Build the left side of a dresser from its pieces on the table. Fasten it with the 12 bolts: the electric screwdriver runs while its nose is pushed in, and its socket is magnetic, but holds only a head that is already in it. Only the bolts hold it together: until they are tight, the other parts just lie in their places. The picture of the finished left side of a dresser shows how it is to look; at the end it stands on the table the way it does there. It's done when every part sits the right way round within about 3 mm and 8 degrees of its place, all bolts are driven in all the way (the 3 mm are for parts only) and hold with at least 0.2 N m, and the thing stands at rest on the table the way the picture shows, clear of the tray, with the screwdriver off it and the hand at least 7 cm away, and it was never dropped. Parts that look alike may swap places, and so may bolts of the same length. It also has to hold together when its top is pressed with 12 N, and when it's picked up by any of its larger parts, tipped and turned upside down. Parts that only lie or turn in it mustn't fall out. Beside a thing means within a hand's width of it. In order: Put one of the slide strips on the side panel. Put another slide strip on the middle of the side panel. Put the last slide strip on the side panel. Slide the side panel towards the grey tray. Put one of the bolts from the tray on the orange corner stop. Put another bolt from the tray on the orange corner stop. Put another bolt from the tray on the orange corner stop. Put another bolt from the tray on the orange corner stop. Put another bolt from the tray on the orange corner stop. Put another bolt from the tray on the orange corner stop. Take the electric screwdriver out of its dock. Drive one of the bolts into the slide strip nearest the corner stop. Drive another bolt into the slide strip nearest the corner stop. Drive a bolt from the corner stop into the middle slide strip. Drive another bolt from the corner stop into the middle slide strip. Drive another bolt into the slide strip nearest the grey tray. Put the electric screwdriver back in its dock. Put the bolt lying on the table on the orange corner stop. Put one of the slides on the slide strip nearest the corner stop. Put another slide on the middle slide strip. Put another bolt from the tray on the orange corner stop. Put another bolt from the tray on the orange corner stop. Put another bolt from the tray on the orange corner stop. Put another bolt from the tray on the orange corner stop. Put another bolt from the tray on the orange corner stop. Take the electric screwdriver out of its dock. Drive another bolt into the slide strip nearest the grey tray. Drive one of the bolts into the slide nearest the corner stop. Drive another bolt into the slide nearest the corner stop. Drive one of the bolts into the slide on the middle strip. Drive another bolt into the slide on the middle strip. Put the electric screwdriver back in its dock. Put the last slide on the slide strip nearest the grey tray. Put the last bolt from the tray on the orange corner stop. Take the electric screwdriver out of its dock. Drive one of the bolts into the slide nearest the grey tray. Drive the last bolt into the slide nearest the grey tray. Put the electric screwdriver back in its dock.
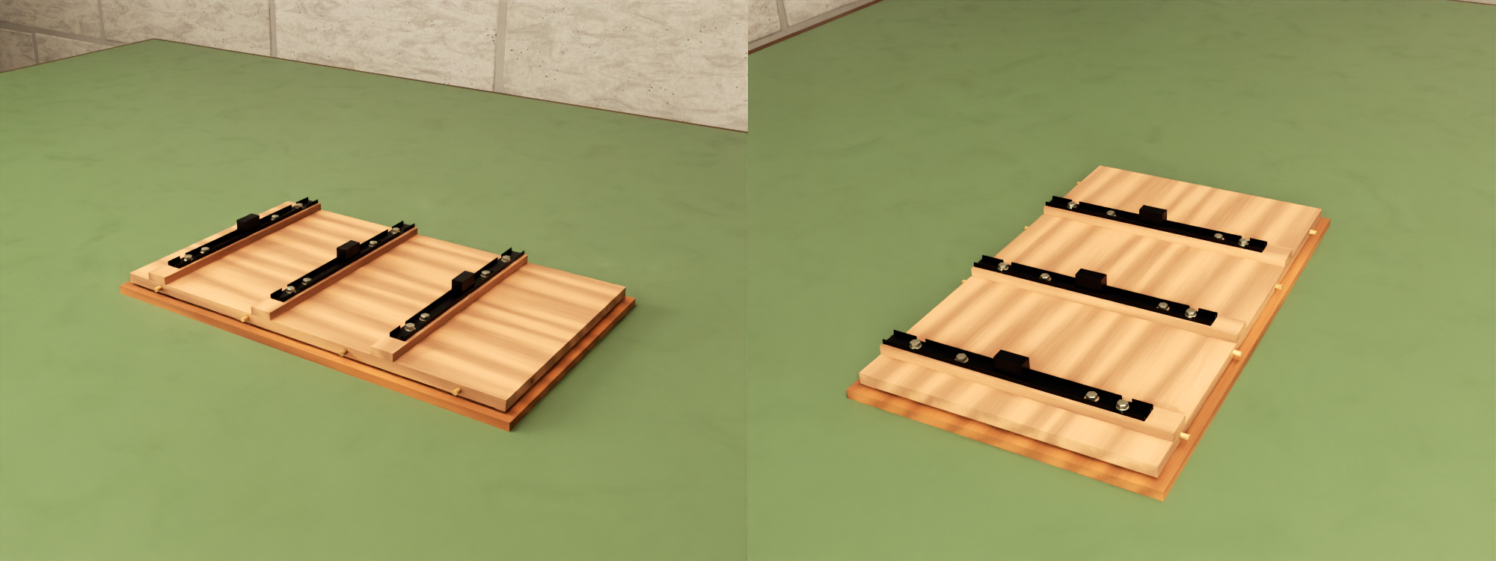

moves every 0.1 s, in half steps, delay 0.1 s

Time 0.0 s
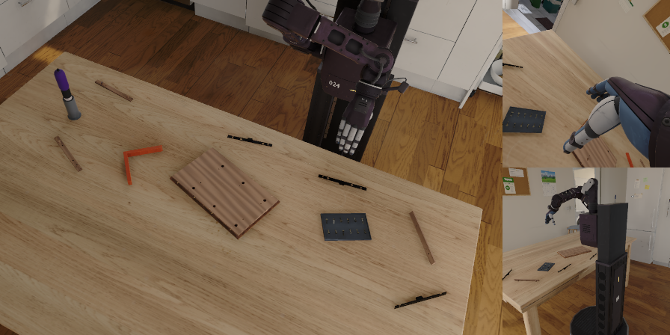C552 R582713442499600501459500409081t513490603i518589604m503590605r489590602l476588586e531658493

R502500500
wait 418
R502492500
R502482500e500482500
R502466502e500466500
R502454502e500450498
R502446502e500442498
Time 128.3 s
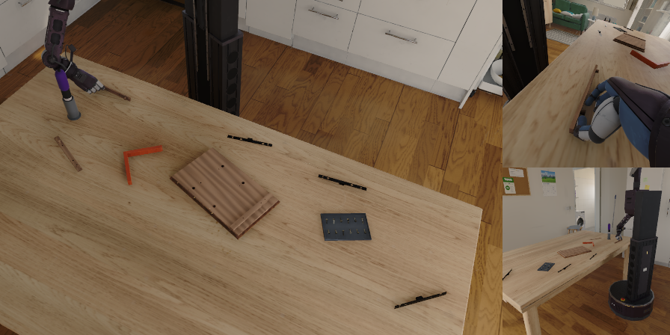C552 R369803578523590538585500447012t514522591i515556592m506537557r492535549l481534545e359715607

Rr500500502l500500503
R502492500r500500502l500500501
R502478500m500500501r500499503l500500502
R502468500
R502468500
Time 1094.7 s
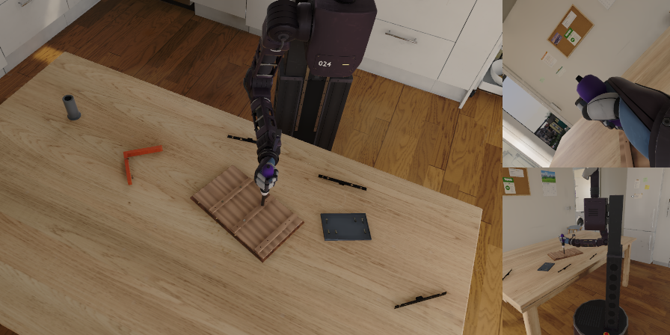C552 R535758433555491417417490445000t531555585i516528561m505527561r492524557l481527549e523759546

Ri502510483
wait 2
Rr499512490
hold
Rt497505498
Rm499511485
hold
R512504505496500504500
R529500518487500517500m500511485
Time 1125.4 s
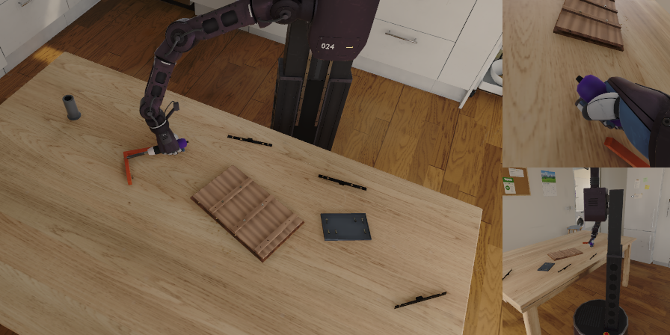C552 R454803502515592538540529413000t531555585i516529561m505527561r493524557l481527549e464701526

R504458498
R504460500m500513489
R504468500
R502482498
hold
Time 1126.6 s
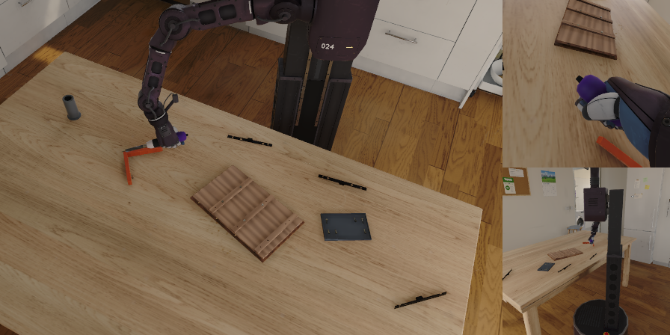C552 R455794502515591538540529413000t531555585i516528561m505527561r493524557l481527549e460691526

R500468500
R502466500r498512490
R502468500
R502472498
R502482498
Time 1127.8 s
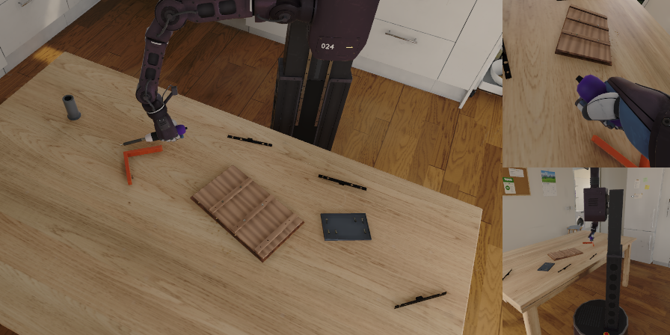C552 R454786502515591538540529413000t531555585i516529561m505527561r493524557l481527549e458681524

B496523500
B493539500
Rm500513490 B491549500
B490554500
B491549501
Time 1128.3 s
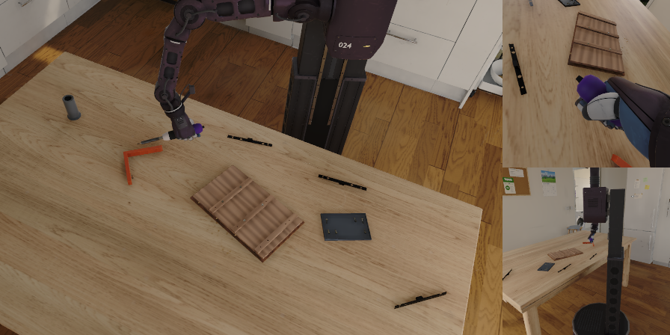C552 R472786505515591538540529413000t531555585i516529561m505527561r493524557l481527549e472681527

B493538501
B496523500
hold
Rt498506497m499513489
hold
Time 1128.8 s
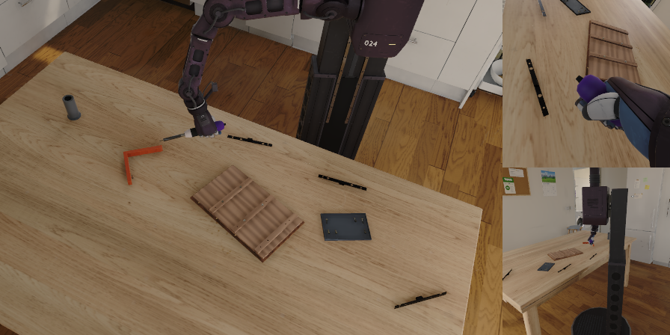C552 R485786508515591538540529413000t531555585i516529561m505527561r493524557l481527549e489682530

hold
hold
hold
hold
Rm500513489
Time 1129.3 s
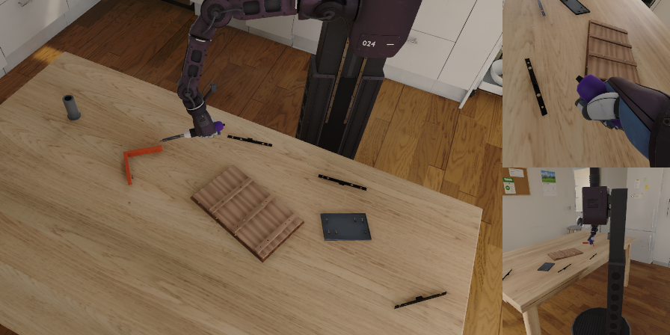C552 R485786508515591538540529413000t531555586i516529561m504527561r493524557l481527549e489681530

hold
hold
Rr499512489
hold
Rt497506496
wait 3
R508496495498502500500
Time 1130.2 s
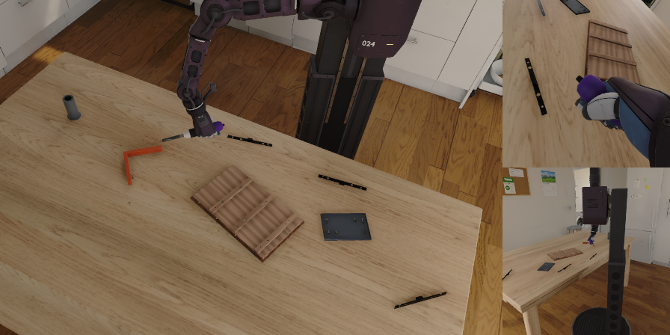C552 R485786508515591538540529413000t531555585i516529561m504527561r493524557l481527549e489681530

R515492483496504496500l502508492
R526488468495510492500
R538484451491514487500
R551478436489518483500
R560474424488520479500t498505497
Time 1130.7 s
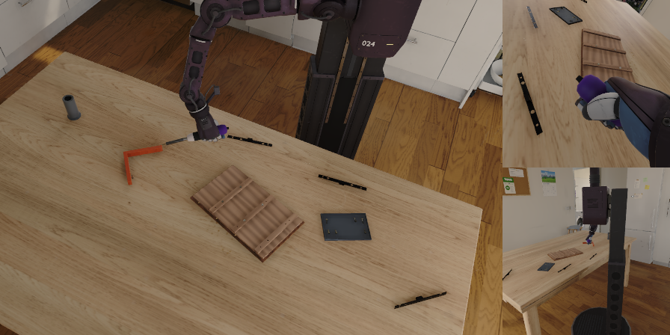C552 R491784501524592532536523409000t531555585i516529561m504527561r493524557l481527549e489681530

R562472416486524475500
R563470412484526475500
R561470412484526475500
R559468412484526475500m500513489
R559466410484526473500
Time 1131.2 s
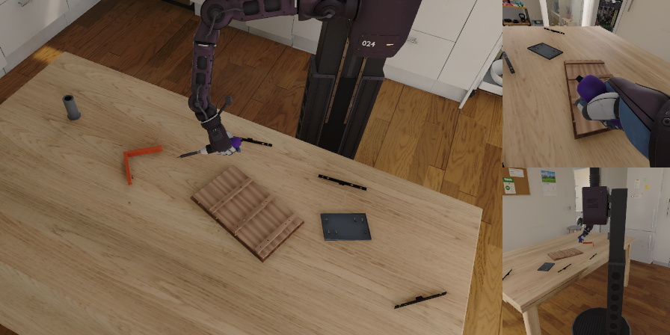C552 R506778480547587515520506402000t531555585i516529561m504527561r493524557l481527549e489683529

R555462412484526473500
R553462412484526473500
R549462411482528473500
R549466411482530473500
R547466411482530471500
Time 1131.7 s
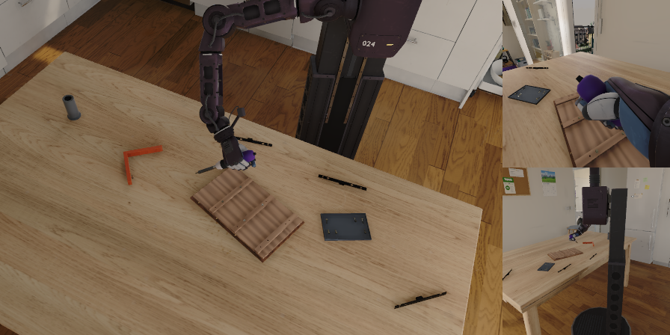C552 R519769458568573491497491400000t531555585i516529561m505527561r493524557l481527549e491690528

R545464411482532469500
R543462411480534468500
R541460413480536468500
R539460411478536466500i501509483
R535460408479538462500
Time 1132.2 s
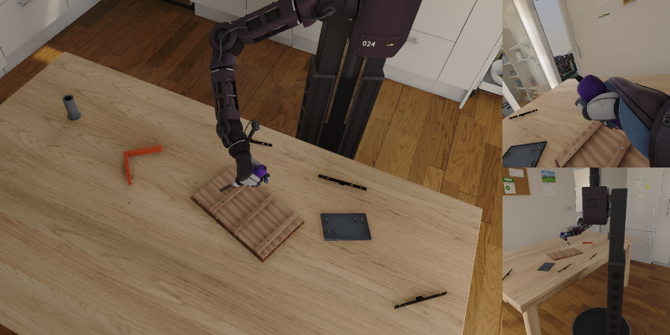C552 R529759435578549462467481408000t531555585i516529561m505527561r493524557l481527549e496705527

R535464406477542460500t497504498
R531470410477542458500
R530474416477542458500
R526480426477542460500
R523488440480538466500
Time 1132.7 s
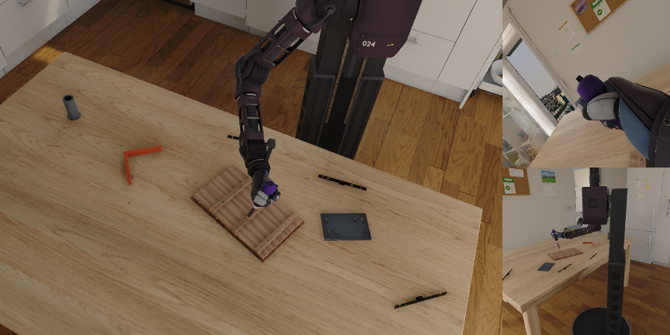C552 R536750412571512431433483428000t530555586i516529561m505527561r493524557l481527549e515729523

R520498453484532473500
R517508465488524479500
R512516477493516485500
R507520488
R502516498
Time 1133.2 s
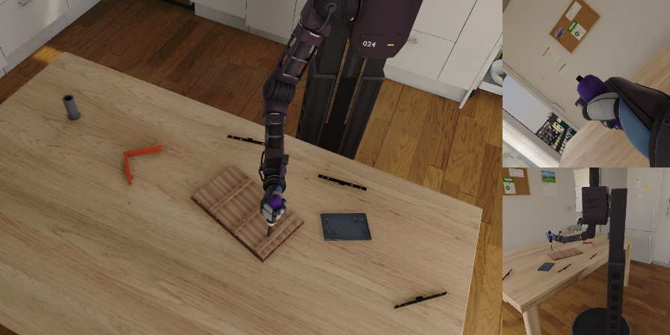C552 R539751402556490418417490445000t530555586i516529561m505527561r493524557l481527549e537740514

R502508502
Ri502509483l501507492
hold
hold
R502498500502502500500
Rm500512488
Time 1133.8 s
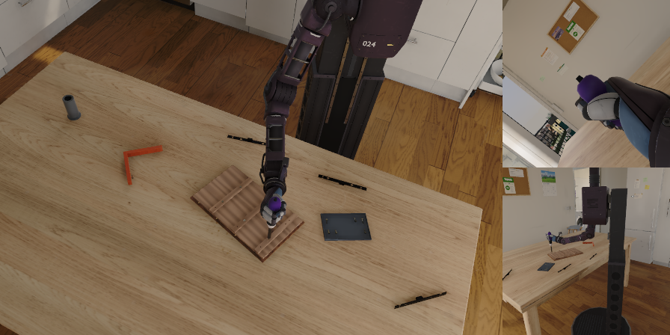C552 R539752402556490417417490445000t530555586i516529561m505527561r493524557l481527549e538741513

hold
hold
R502498502
Rt498505497m500513489r498512490
hold
hold
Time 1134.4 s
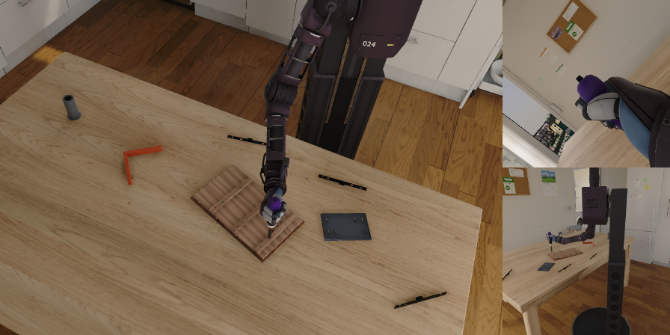C552 R539753402555490417416491446000t531555586i516529561m505527560r492524557l481527549e539741513

hold
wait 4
Rr499512489
R500498500
R498498498
hold
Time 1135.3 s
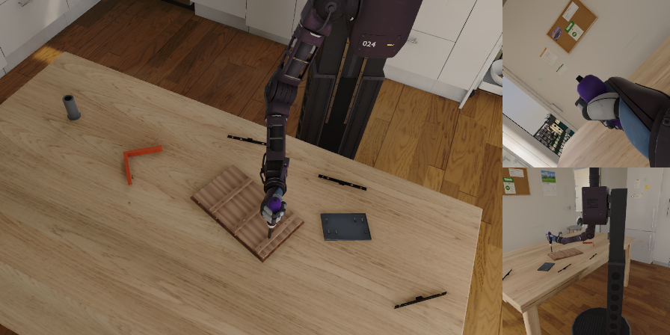C552 R538753402555490417416491446000t531555586i516529561m505527560r492524557l481527549e539741513

R500498500
hold
hold
hold
hold
hold
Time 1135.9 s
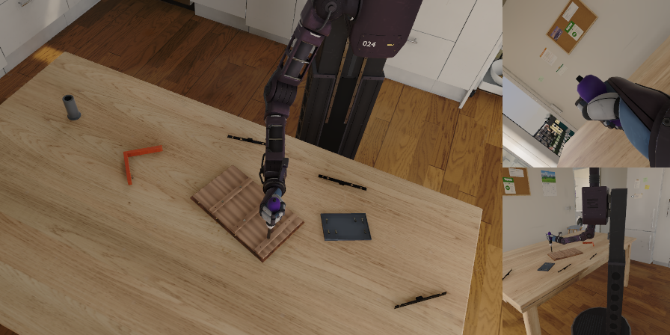C552 R538753402555490417416491446000t531555586i516529561m504527561r493524557l481527549e539741512

hold
hold
Rm499513490
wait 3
Rr499512490
Rm500513489
hold
Rl502507492
hold
R500502500
R500506500
R500510500t498505496
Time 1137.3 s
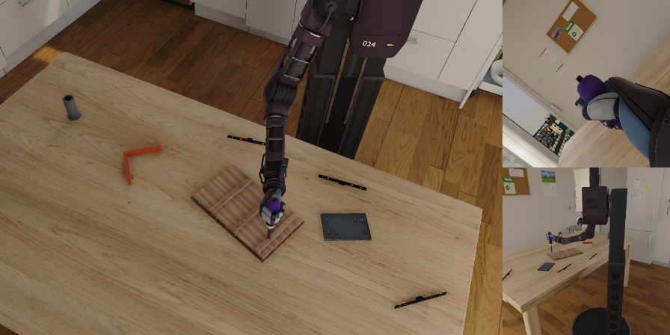C552 R538753402555490417416491446000t531555586i516529561m504527561r493524557l481527549e539740512

R502510500
R502510500r499512489
R502508502
R502508502
R502510502t498504498
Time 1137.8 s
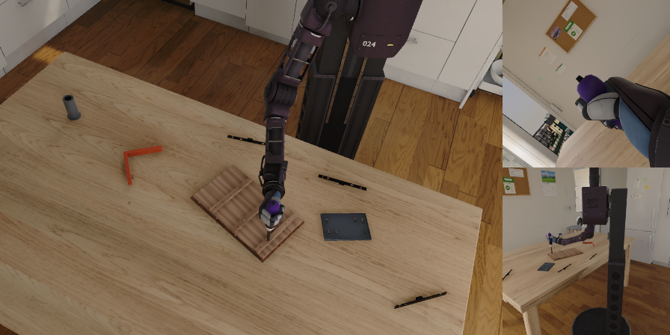C552 R538756402555490417416491446000t531555584i516529561m504527561r493524557l481527549e539740511

R502512500m500513489
R502508498
R504506498
R504506500
R504508500t498504498
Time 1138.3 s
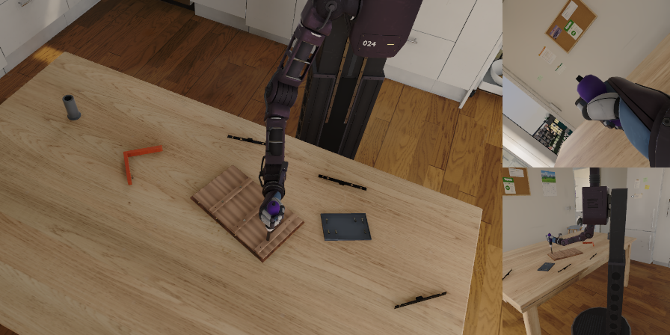C552 R538756401555491417416491446000t531555585i516529561m505527561r493524557l481527549e539740510

hold
R502508500i501509483
Rt498504498
hold
hold
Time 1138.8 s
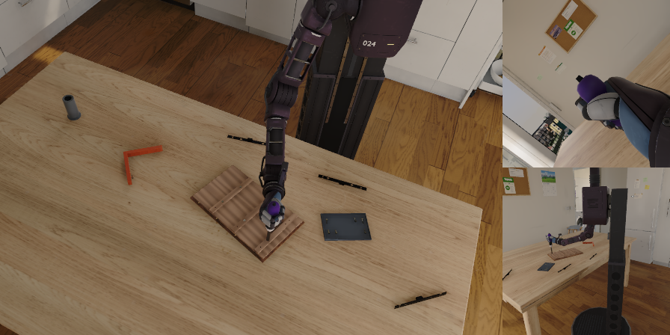C552 R538757401555491417416491446000t531555585i516529561m505527561r493524557l481527549e539740510

hold
R502508502
hold
hold
hold
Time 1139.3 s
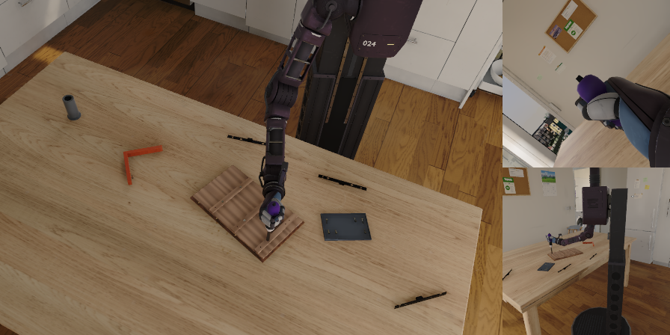C552 R538757401555491417416491446000t531555585i516529561m505527561r493524557l481527549e539740510

hold
R502508500r498511489l501508493
hold
hold
hold
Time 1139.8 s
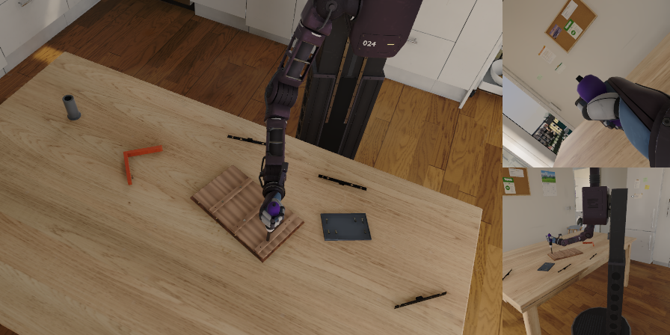C552 R538757401555492417416491446000t531555585i516529561m505527561r492524557l481527549e539740510

hold
Rt498504498
hold
R502508502
hold
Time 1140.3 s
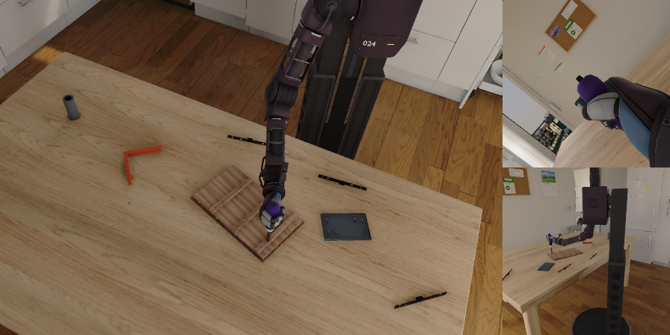C552 R538757401555492417416491446000t531555585i516529561m505527561r492524557l481527549e539740510

hold
R502506500
hold
hold
hold
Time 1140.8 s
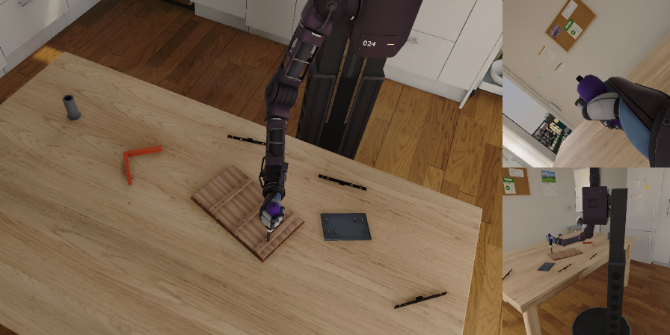C552 R538757401555492417416491446000t531555585i516529561m505527561r492524557l481527549e539740510

R502508500
Rr499512490
hold
hold
hold
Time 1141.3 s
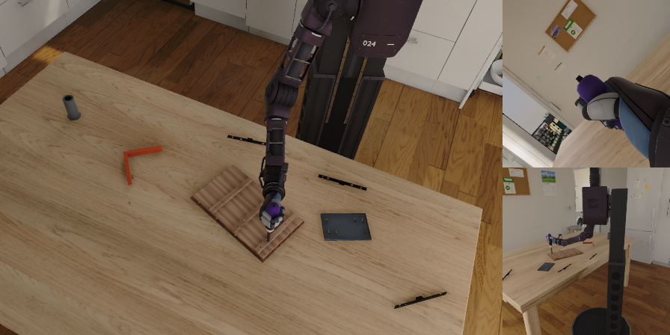C552 R538758401555492417417491446000t531555585i516529561m505527561r493524557l481528549e539740509

hold
hold
Rl501507493
R502508500
Rm500512489
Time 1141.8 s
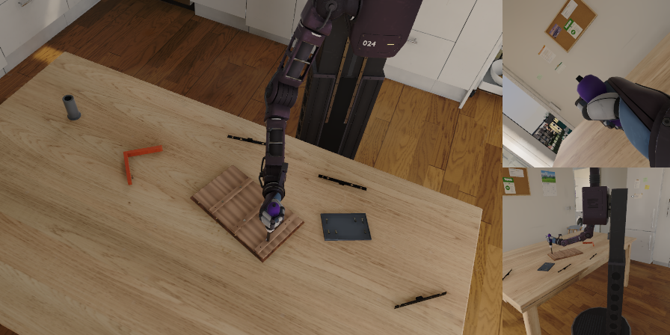C552 R538758401555492417417491446000t531555585i516529561m505527561r493524557l481527549e539740509

hold
hold
Rr499511489
Rt497504498
hold
hold
hold
hold
Ri502509483
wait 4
Re486492493
hold
hold
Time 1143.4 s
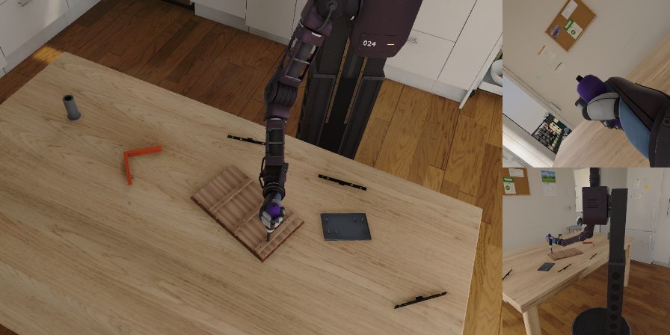C552 R538758401555492417417491446000t531555586i516529561m505527561r493524557l481527549e538739509

hold
Rt498505497
hold
hold
hold
Ri501509483
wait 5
R496506498500498496500
R479504486509498485500m499513489
R462502473516500473500
R452504466523502466500r498512489
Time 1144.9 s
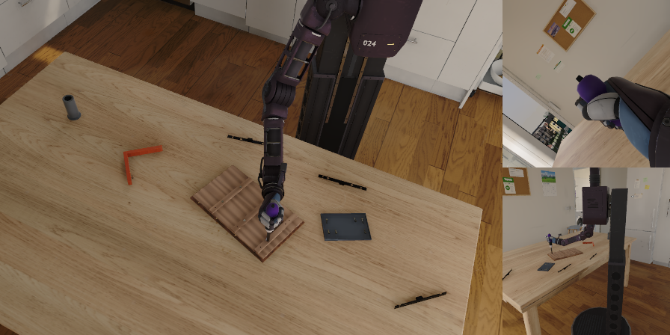C552 R537758400555492417417495445000t531555585i516529561m505527561r493524557l481527549e536738508

R451510464525500464500
R455516464523500464500
R458516467521500467500
R473508480513502481500l502507493
R490496493
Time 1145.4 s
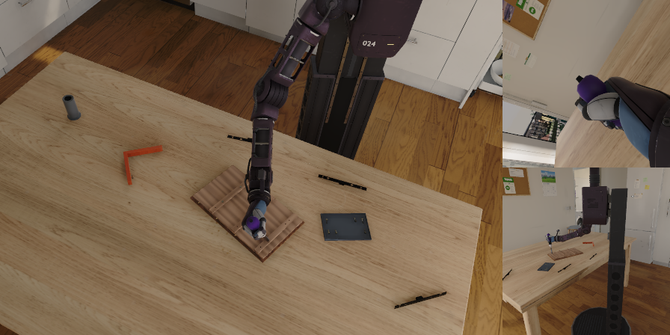C552 R525760392553493415420530448000t531555586i516529561m504527561r492524557l481527549e529732501

R500484500
R502480502498500500500
R502484502l501509492
hold
Ri502509483m500512489
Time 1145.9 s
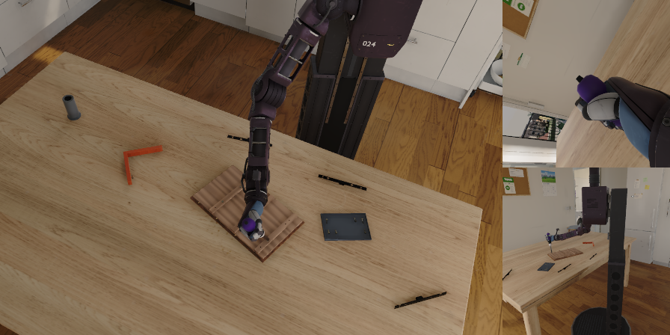C552 R523758391552493415421534449000t531555586i516529561m504527561r492524557l481528549e528731501

hold
Rr499512489
hold
Rm501513489
hold
hold
hold
hold
hold
hold
Rm499512489r499512489
hold
hold
hold
hold
hold
hold
hold
hold
hold
hold
Rt498506497
hold
hold
Ri501509483
hold
Rm500513489
hold
hold
hold
hold
Rt498506496
hold
hold
hold
hold
hold
hold
hold
hold
Rm501513489
hold
hold
hold
Ri502509483l501508491
Rm499513489
Rt497505496
hold
hold
hold
hold
Rt498504498
hold
hold
hold
hold
Rt498504498
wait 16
Ri501509482
hold
hold
Rl502508492
Rt498505498
Ri501509483
hold
Rr499512490
hold
hold
hold
hold
Rt497506496
hold
R502494502l502507492
R502486502i502509483
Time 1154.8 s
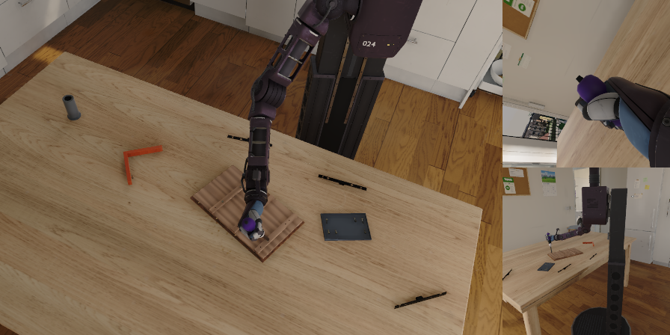C552 R523758391552492415421534449000t530555586i516529561m505527561r493524557l481528549e528731501

R504476504
R502468504m501513489r499511489
R504466502
R504470502
R504476502
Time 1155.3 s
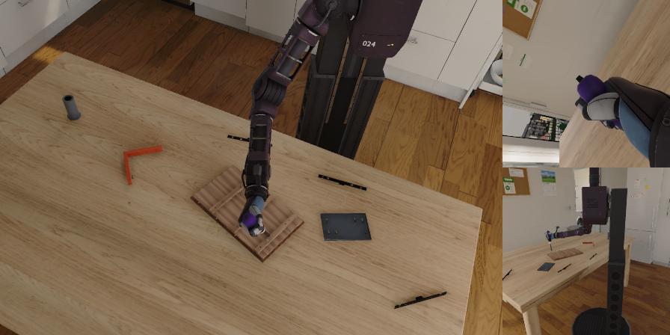C552 R523753391552493415421534449000t530555586i516529561m505527561r493524557l481527549e528733504

hold
Rm499513489
hold
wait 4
Rt498505497 B499495500
B498487500
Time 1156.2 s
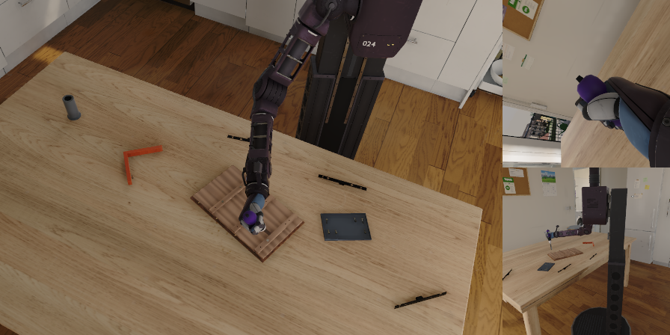C552 R523751391552492415421534449000t530555586i516529561m505527561r493524557l481528549e529733505

B496476500
Rr498512490 B494466500
B493458500
R498498502 B492451500
B491446501
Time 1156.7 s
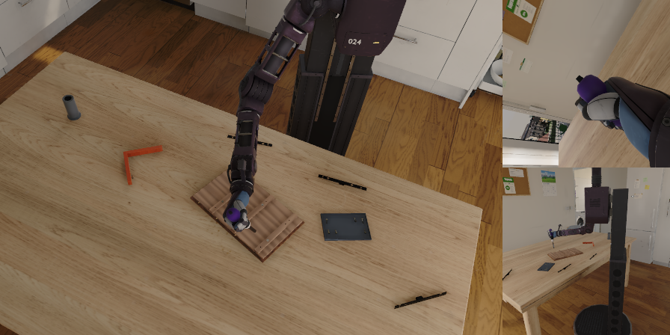C552 R510751393552493415421534449000t531555586i516529561m505527561r492524557l481528549e516733507

B490442501
B490440500
Ri501509483 B490441500
B490444500
B491448501
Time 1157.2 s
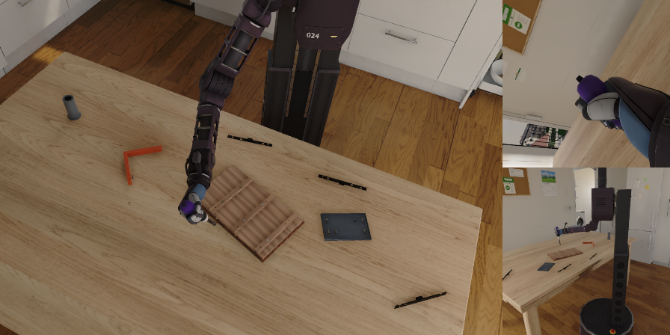C552 R480751398552492415421534449000t531555586i516529561m505527561r492524557l481528549e486733512

Rr499511489 B492455500
B494462500
B495471500
B497481501
B498491500
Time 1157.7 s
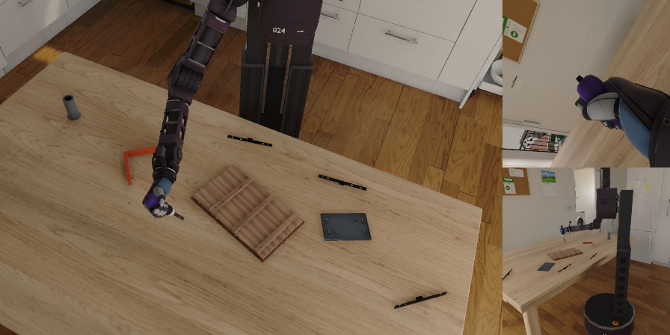C552 R459751402552492415421534448000t531555586i516529561m505527561r492524557l481528549e464734515

hold
hold
hold
hold
hold
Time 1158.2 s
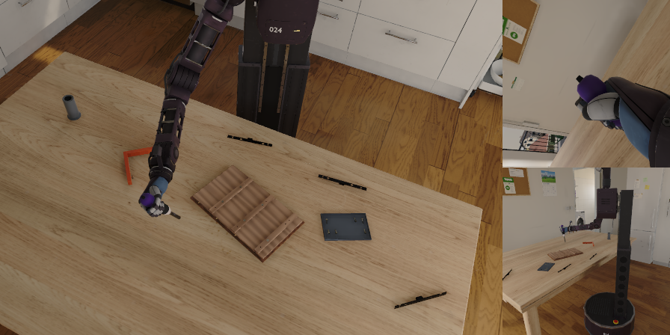C552 R457750402552493415421534448000t531555586i516529561m505527561r492524557l481528549e462734516

hold
Ri502509483
hold
Rr500512489
hold
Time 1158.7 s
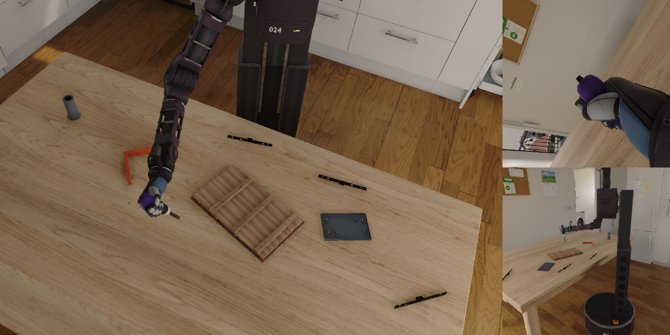C552 R456751402552492415421534448000t531555586i516529561m505527561r492524557l481527549e462733516

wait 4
Rr498512490
hold
hold
hold
R504496506500498504500
R507494519499492510500
R511492535497484518500
R514492557494474528500
R518496576491464537500
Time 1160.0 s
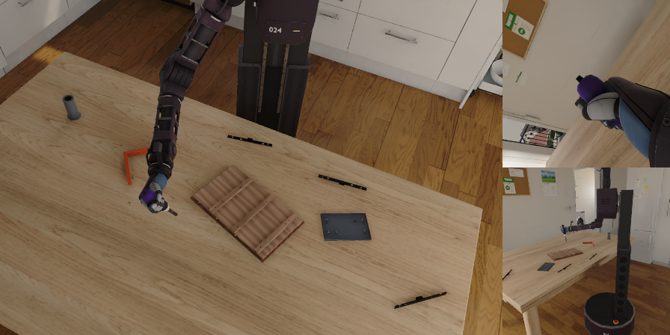C552 R457750406558495419423527443000t531555586i516529561m505527561r493524557l481528549e458732519

R521500592491458543500i501509483
R523506598491456545500r499511489
R522514604491456545500
R520518606489456543500
R514522605491458541500
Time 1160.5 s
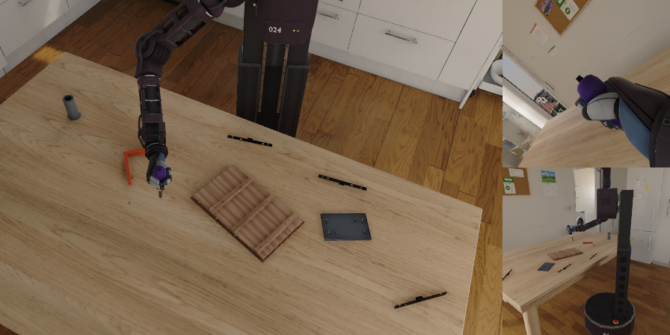C552 R463753429580515442441497419000t531555586i516529560m505527561r493524557l481528549e439719530

R508526605491460539500
R502530606491462537500t498505496
R498534608491462537500
R494534604491464537500
R491534596491466535500
